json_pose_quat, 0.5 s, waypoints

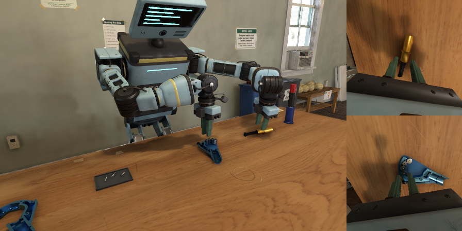R 493 38 823, 0 0 -100, 99 11 0, 18. L 540 316 814, -28 16 -95, 92 -25 -31, 33. Base. Camera 1115 -438 1143, -85 44 -29, 47 88 -5
{"right": {"position": [0.493, 0.038, 0.823], "rotation": [0.003, -0.666, -0.746, -0.001], "gripper": 0.018}, "left": {"position": [0.540, 0.316, 0.814], "rotation": [0.148, -0.789, -0.593, 0.064], "gripper": 0.033}, "base": [0.000, 0.000, 0.000]}

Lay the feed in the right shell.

{"right": {"position": [0.493, 0.038, 0.824], "rotation": [0.002, -0.667, -0.745, -0.001]}, "left": {"position": [0.535, 0.324, 0.783], "rotation": [0.173, -0.783, -0.591, 0.087]}}
